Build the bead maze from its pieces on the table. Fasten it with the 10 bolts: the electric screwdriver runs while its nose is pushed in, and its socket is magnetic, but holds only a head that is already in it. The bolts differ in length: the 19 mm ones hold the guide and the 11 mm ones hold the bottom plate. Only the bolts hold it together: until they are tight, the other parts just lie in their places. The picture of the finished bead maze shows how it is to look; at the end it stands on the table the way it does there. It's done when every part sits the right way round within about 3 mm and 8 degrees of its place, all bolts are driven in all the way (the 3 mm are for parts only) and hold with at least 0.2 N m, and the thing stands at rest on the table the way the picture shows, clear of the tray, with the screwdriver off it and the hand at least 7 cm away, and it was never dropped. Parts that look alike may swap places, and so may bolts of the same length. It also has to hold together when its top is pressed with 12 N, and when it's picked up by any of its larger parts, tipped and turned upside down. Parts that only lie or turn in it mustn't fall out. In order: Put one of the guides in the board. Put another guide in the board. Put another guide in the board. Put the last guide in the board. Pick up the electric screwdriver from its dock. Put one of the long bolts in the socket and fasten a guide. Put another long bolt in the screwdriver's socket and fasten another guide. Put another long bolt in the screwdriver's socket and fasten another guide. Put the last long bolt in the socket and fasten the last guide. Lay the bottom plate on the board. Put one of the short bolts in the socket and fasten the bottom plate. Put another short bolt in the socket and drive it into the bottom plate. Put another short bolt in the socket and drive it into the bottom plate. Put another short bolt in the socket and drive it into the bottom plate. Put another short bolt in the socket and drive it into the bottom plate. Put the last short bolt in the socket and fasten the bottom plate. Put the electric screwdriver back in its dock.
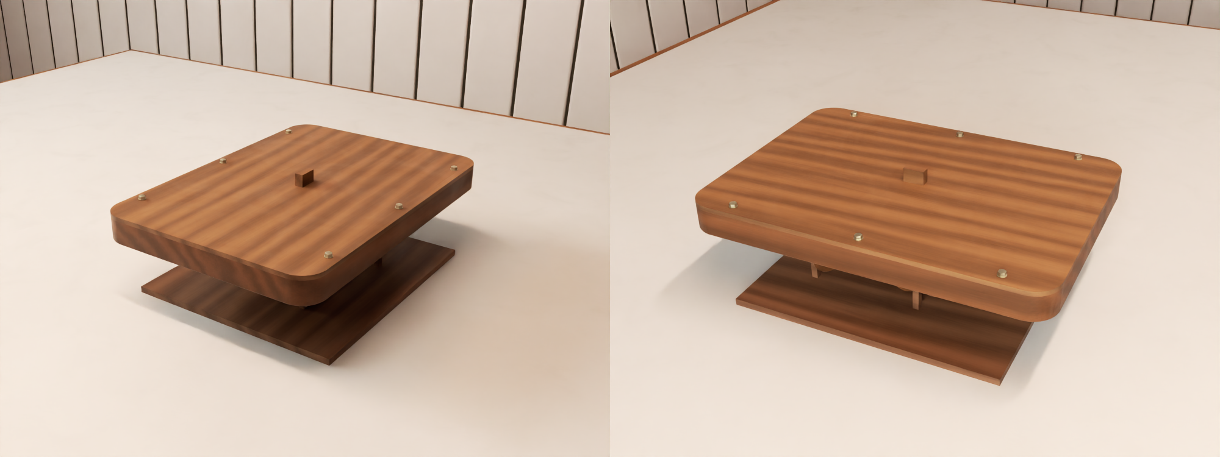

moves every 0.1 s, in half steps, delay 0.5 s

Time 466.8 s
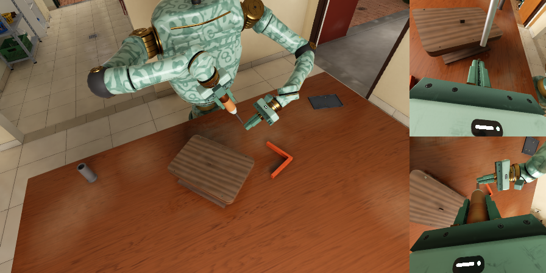C549 R509641405539591515583458536034e415596389 L525682411420549467462501593003e602648494

L494486501
L494488501
L496490500
L496494498
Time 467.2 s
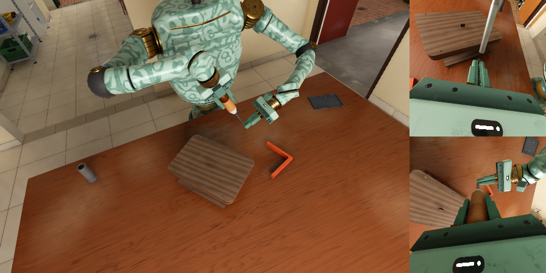C549 R509641405539591515583458536034e415596389 L524678410420550467462501593003e603647492

L496496498
hold
L500496500
L502494502
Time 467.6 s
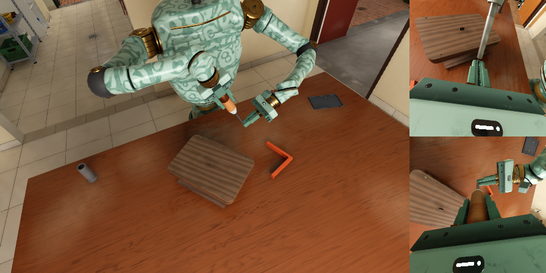C549 R509641405539591515583458536034e415596389 L522676410420550467462501593003e603646491

L504494502
L500496504
hold
L496496500
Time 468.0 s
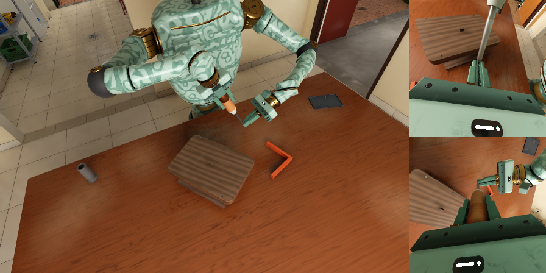C549 R509640405539591515584458536034e415596389 L522676410420550467463501593003e603646491

L498494498
L496490500
L494488501
L494488501
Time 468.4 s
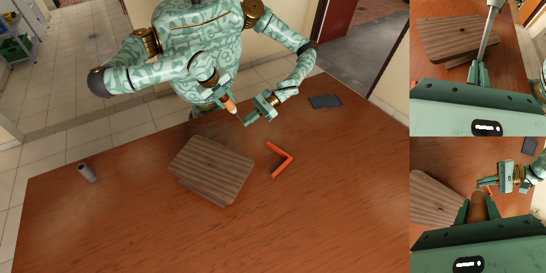C549 R509640405539591516583458536034e415596389 L522675410420550467462501593003e603645491

L494490499
hold
L496494502
hold
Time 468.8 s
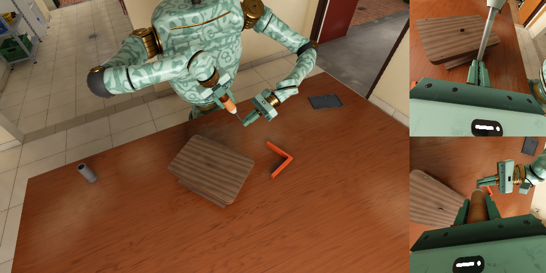C549 R509640405539591515583458536034e415596389 L522675410420550467462501593003e603645490

hold
L500500500
L500504500
L500504502
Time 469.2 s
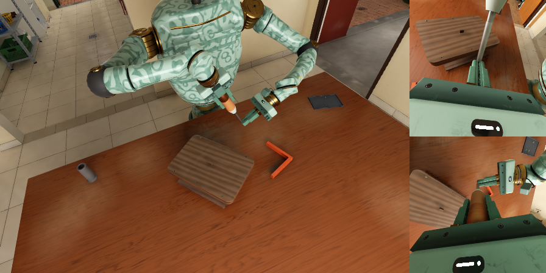C549 R508640405539591515583458536034e415596389 L522674410420550467463501593003e603645490

L500504502
hold
hold
hold
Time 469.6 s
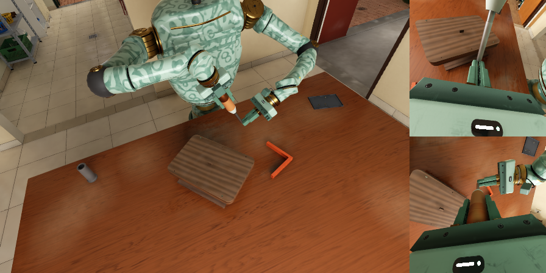C549 R508640405539591515584459536034e415596389 L522674410420550467463501593003e603645490

hold
hold
hold
hold
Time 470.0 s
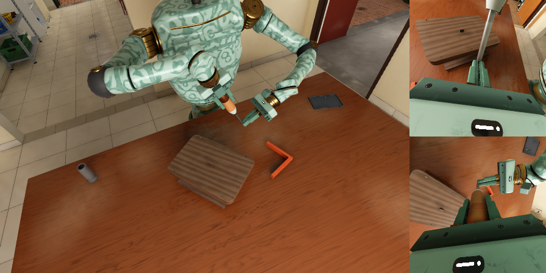C549 R509641405538591515584459536034e415596389 L522675410420549467462501593002e603645491

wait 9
L500500500500500500515
L500500500500500500508
L500500502500500500497
hold
L504496504500500500497
L511490507
R488496495500500502500 L519484510
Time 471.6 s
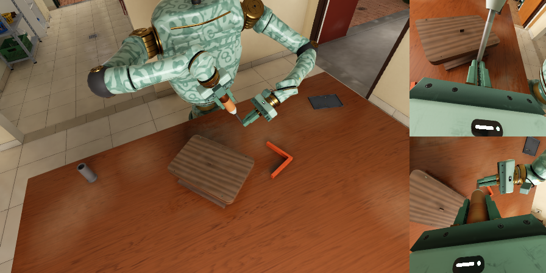C549 R509641405539591515584458536034e415596389 L522675410420549467462500593013e603645491

R471494485497502506500 L525484510
R448492471497502512500 L529488513499502494500
R430494458495504516500 L532494519495508488500
R416496448494504518500 L545500530490514477500
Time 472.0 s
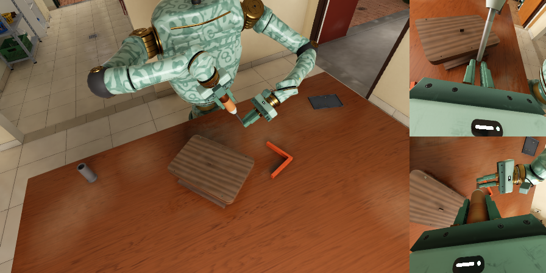C549 R509641405539591515583458536034e415596389 L522675410419549467462500593011e603645491

R407498443492504519500 L565504542485520467500
R405496443492506519500 L578506551483526460500
R407496443492506519500 L585508556482530456500
R409496444494504522500 L584510554478536456500
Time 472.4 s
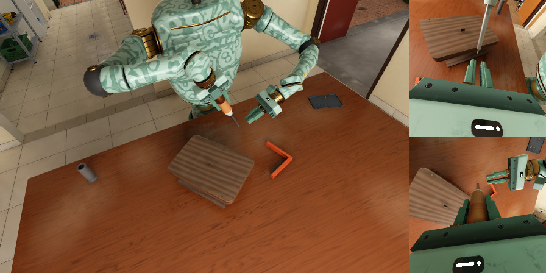C549 R501640401534593513586464536034e409594391 L528672413421551467463502593011e607641495

R407494441492504521500 L580512549476546458500
R405496443492506521500 L578516547472558459500
R403494441492506523500 L584522548468570457500
R416502448494504520500 L592526550466576455500
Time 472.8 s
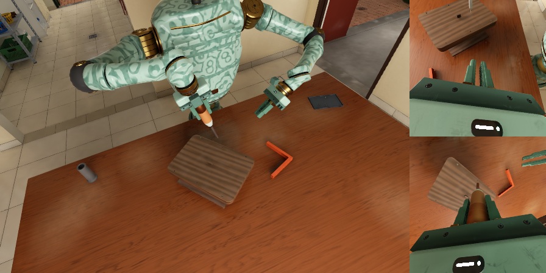C549 R483640389522597507591477534034e398592395 L542673422430566473481519596011e612633504

R439516460495502512500 L594528551466576453500
R460526476 L596530553470580457500
R479526490 L595532557477586462500
R492518497 L591532556483586464500
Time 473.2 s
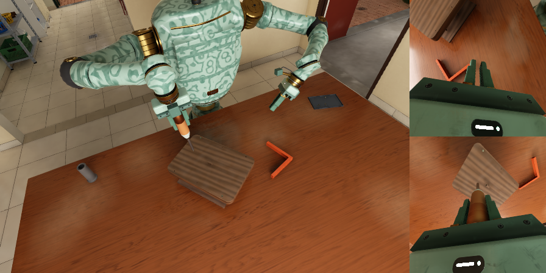C549 R463640377507600502595493531034e390591399 L559676432445581480523538590011e615627512

R498514500500500500500 L591534556485588465500
R500508502 L589534556485590467500
R500502502 L589536556487590469500
L590538554490592473500
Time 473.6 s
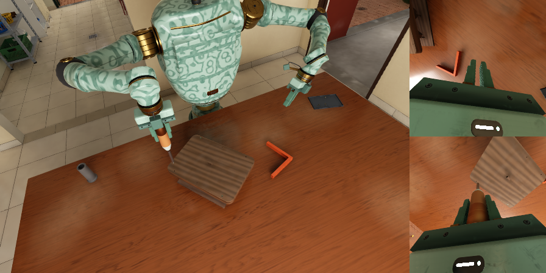C549 R452644369500600499595501530034e386593401 L578682443463592486577539551011e615621522

L586538552496592478500
L578536545498588480500
L573532539500582482500
L560526529499570486500
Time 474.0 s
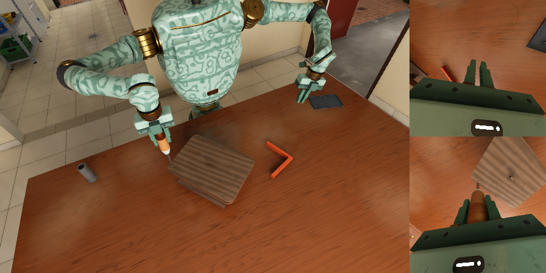C549 R451647369500600500595500530034e386595401 L594688453478597493597522498011e615618527

L544522522499556488500
L533524517499538492500
L527528514501518494500
L519534512500504498500
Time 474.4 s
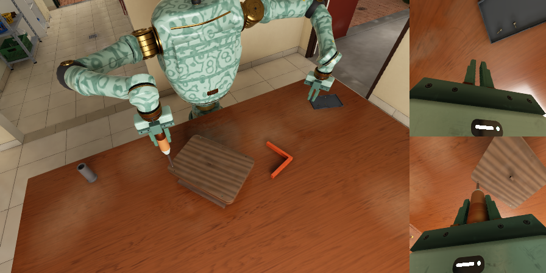C549 R451647369500600500595500530034e386595401 L614697465493600499573504432011e614614533

L509534507
L502526504
L498512502
hold
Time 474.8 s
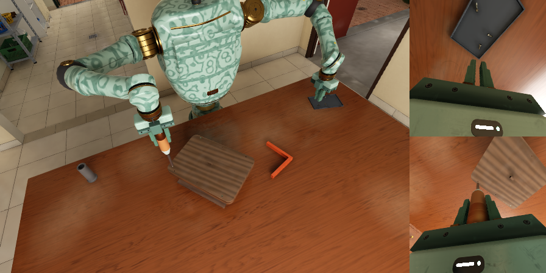C549 R451647369500600499595500530034e386595401 L623702469500600500545500411011e614615533

hold
hold
hold
hold
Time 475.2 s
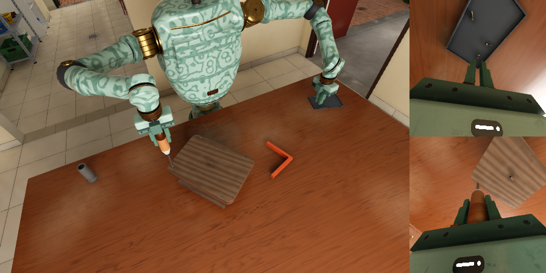C549 R451647369500600499595500530034e386595401 L625708470500600500544500410011e614617532

hold
hold
hold
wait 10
R500502500 L504502502
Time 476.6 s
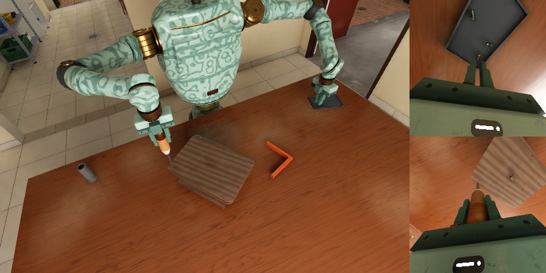C549 R451647369500600499595500530034e386595401 L625709470500600500544500410011e614617532

R500514502 L511506507
R500522502 L515512509
R500524502 L513514509
R500520502 L507514507
R500512502 L502512504
R498506502 L500512502
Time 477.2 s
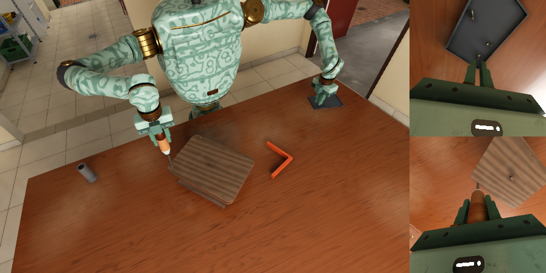C549 R451648369500600499595500530034e386595400 L625709471500600500544500410011e614617532

R498504502 L500510502
R500502500 L502508500
R502500500 L502504500
R502500502 L500502500500500500497
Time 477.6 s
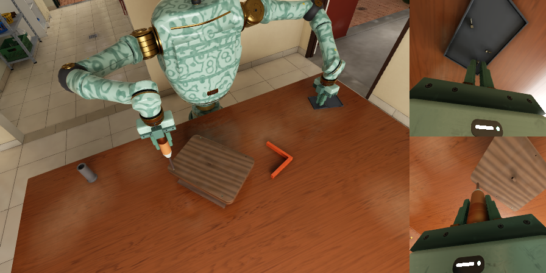C549 R451652369500600500595501530034e386597400 L628712472500600500545500410011e614618532

R500500502 L500500502500500500507
R500500502 L500498502500500500497
R498502500
L498500500500504500500
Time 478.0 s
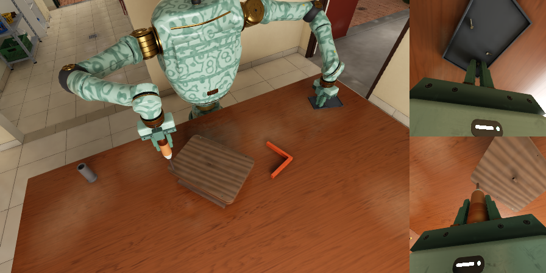C549 R451654369500600500595500530034e386598400 L628714472500600500544500410011e614620531

L498500500500510500500
L498500500500518500500
L500500502500526500500
L500500502500530500500
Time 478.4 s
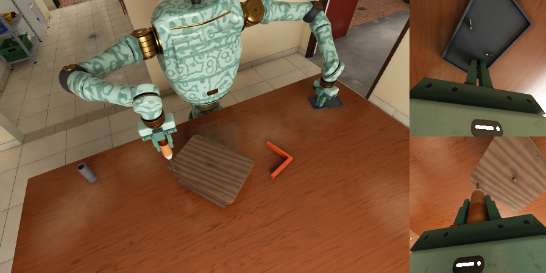C549 R451655369500600499595500530034e386598400 L628714472500600500544500410007e614620532

L500500502500526500500
L500500500500518500500
hold
L500500500500502500504
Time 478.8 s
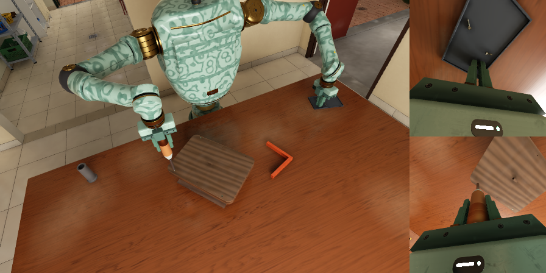C549 R451655369500600500595500530034e386598400 L628714472500600500538500408007e614620531

hold
hold
hold
L498500500
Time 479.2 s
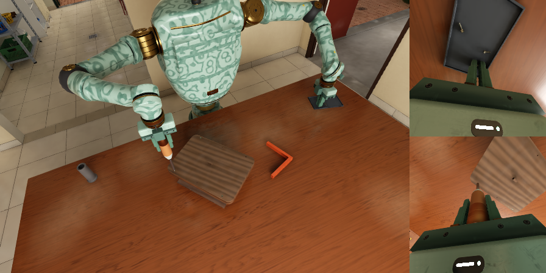C549 R451655369500600500595500530034e386598400 L628714472500600500520500402007e614620532

L492500497
L486500497
L484500497
L488502499
L494502499
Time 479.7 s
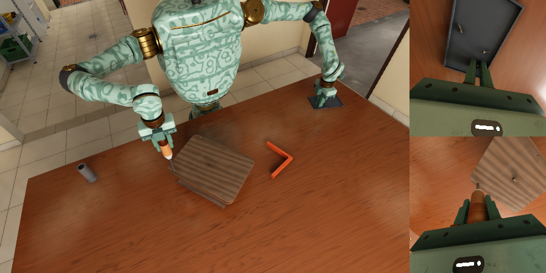C549 R451655369500600500595500530034e386598400 L628714472500600500520500402011e614620532

hold
hold
hold
hold
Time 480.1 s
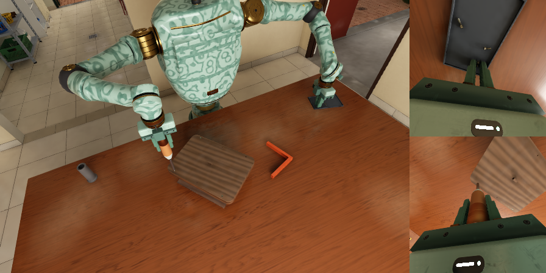C549 R451655369500600500595500530034e386598400 L626714472500600500520500402011e614620532

hold
R500498500
R500494500
R500492500
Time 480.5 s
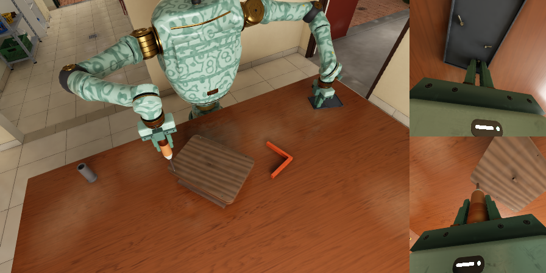C549 R451655369500600500595500530034e386598400 L625714472500600500520500402011e614620532

R498494500
R498498500
R498502500
hold
R500500502
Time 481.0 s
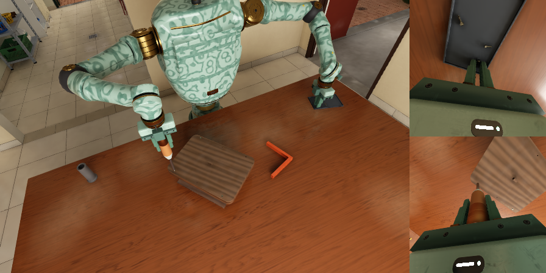C549 R451654369500600500595500530034e386598400 L625714472500600500520500402010e614620532

R500502502
hold
R500504502
hold
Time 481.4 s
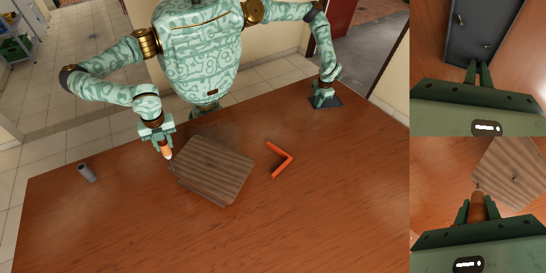C549 R451655369500600500595500530034e386598400 L625714472500600500520500402010e614620532

hold
R500502500
hold
hold
hold
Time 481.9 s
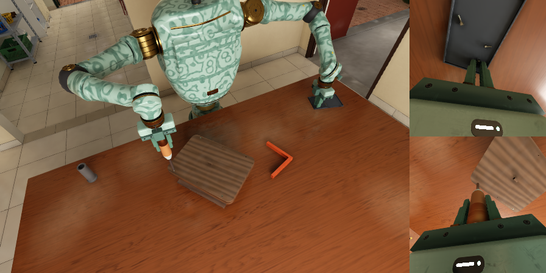C549 R451655369500600499595501530034e386598400 L625714472500600500520500402011e614620532

R500496502
R500494502
R502494500
hold
R502498498
hold
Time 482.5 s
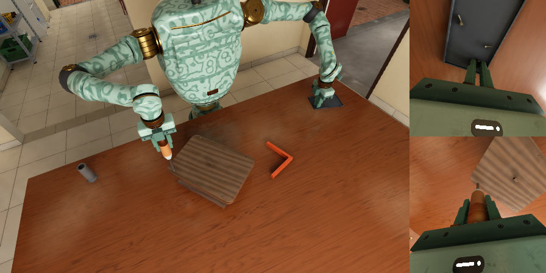C549 R451655369500600499595501530034e386598400 L625714472500600500520500402011e614620532

R500502500
R500502502
R500502502
R500504500
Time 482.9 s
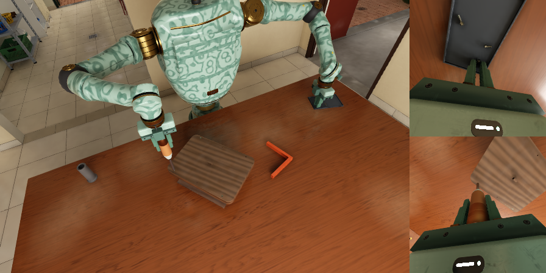C549 R451654369500600500595500530034e386598400 L625714472500600500520500402011e614620532

hold
hold
hold
hold
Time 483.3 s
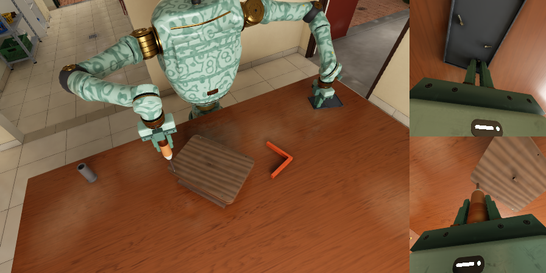C549 R451655369500600499595501530034e386598400 L625714472500600500520500402011e614620532

hold
hold
R500494502
R500484502
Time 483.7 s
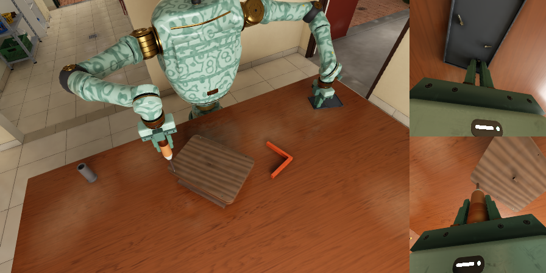C549 R451655369500600499595501530034e386598400 L625714472500600500520500402011e614620532

R500474500
R500468500
R500468502
R502470502
R502478502
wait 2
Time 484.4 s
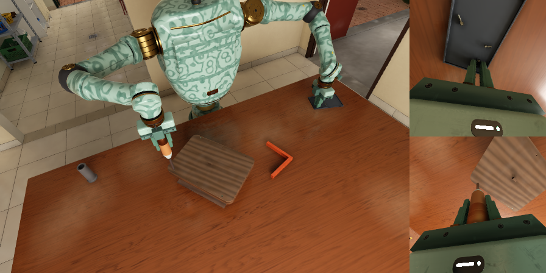C549 R451652369500600499595500530034e386597400 L625714472500600500520500402010e614620532

hold
hold
hold
hold
